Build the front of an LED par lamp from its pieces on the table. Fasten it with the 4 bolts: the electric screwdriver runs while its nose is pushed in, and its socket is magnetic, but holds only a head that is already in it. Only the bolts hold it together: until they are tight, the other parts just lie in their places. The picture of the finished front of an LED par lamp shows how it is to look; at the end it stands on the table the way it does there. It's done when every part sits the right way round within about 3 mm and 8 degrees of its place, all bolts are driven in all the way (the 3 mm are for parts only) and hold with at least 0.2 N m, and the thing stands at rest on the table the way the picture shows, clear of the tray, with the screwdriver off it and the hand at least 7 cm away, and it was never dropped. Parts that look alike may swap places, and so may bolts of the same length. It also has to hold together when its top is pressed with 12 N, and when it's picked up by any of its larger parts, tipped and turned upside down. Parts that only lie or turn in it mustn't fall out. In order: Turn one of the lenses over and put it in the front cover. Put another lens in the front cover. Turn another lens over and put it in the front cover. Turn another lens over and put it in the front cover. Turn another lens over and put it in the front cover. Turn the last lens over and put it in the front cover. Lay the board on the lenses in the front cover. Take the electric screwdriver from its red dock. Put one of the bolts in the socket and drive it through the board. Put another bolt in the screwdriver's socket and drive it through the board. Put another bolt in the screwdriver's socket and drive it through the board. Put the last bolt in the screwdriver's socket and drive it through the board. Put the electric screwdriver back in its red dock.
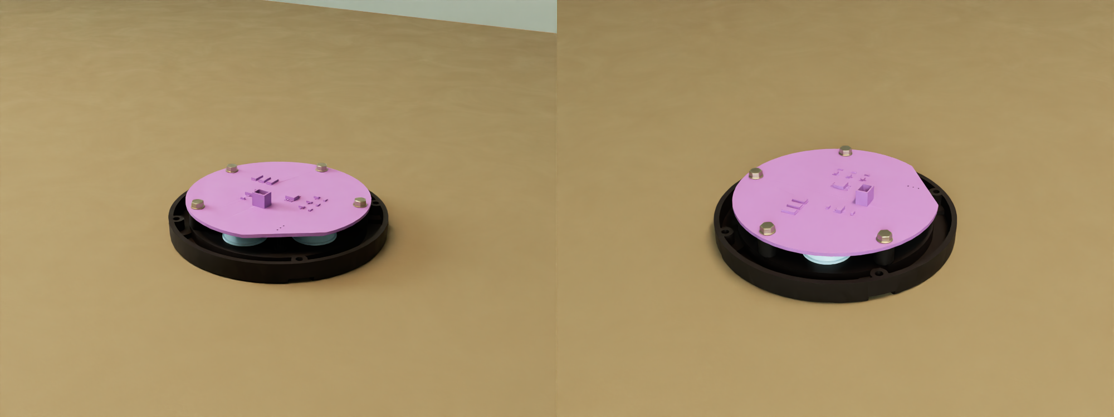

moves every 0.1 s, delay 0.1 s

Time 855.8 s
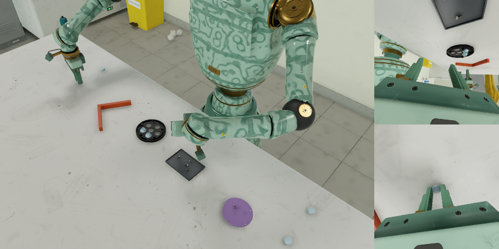C545 R383715533501600500446501584021e424639589 L498693444479567572403493478064e580656421

L505498499505494495500
L504498500504496497500
L502498500502498498500
hold
hold
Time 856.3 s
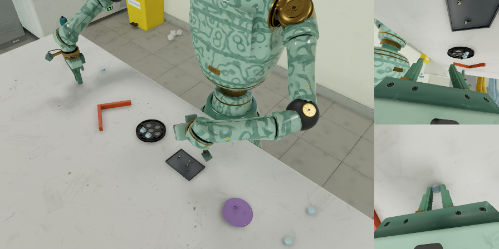C545 R383715533501600500446501584021e424639589 L499693443478564574404501471064e582656420

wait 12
R500499500 L499500501501499501500
R501497500 L496499503502497502500
R501493500 L492497506505494504500
R500489501 L487495511508489507500
R500485501 L481493516512485510500
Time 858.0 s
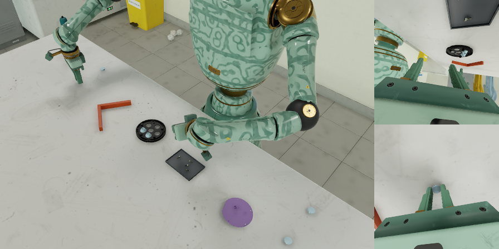C545 R383714533501600500446501584021e424638590 L497692445471559576406498465064e584659422

R502482499499500499500 L477491518516483512500
R507481495497500498500 L475490520519482514500
R514482490495499495500 L475489520521482514500
R523485484493498492500 L476489519521485513500
R531489477489497488500 L477490518519488512500
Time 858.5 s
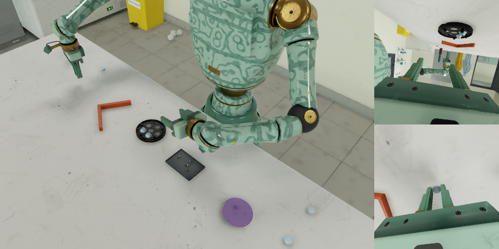C545 R387705530505600494446508584021e424634593 L485687455438524575422496437064e588672434

R537492472487497486500 L479492517516490510500e493526530
R542492469485497485500 L482494515512493507500
R544492468484497484500 L487497511507496504500
R544492468483497484500 L492498507
R544491467483497484500 L496499505
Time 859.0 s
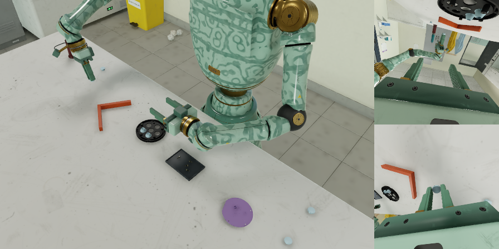C545 R410700513533589468448545573021e425637594 L475684462427499569431501428064e584681444

R544491468483497485500
R544491468482497485500
R543490468482498485500e504514495
R544490468482498485500
R543490469482498485500
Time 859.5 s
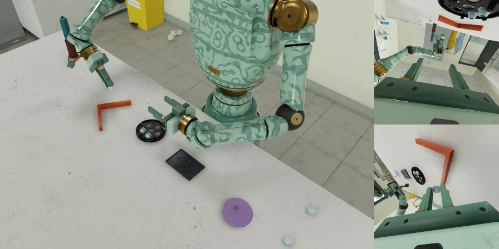C545 R430695497554566448460574554021e427644592 L475684463427499569431501427064e584681444

R543491469482498485500
R543489469482499485500
R542489469482499486500
R541488469482499486500
R539489470483499486500
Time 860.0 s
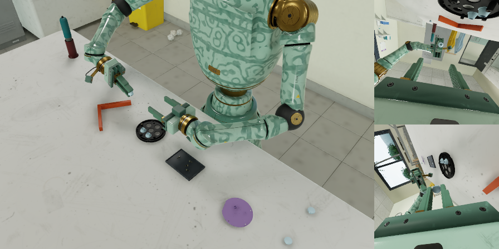C545 R455689478570526434484596521021e433660584 L475684463427499569431501427064e584681444

R537490473485500488500e529540481
R532492477487500490500
R526494481491500493500e526528484
R518496486494500495500
R511498492e514512493
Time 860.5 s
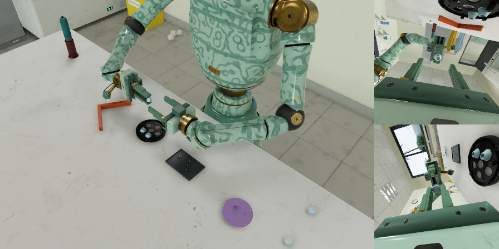C545 R469685467573502431499600501021e446676575 L475684463427499569431501427064e584681444

R505499496
hold
hold
hold
R501499501
hold
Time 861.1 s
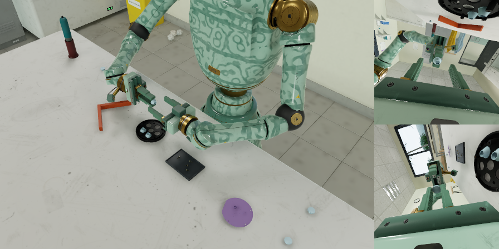C545 R471685465573500431500600500021e448677574 L475684463427499569431501427064e584681444

hold
R500500500
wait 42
L500499500500500501497
L499499501
L498499502
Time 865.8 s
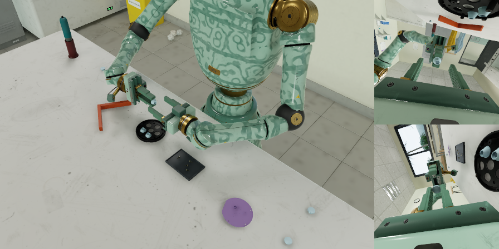C545 R471685465573500431500600500021e448677574 L475684463427499569431501427061e584681445

L496499503500500500497
L495499504
L494499505500500500497
L495499505
L497500504500500499497
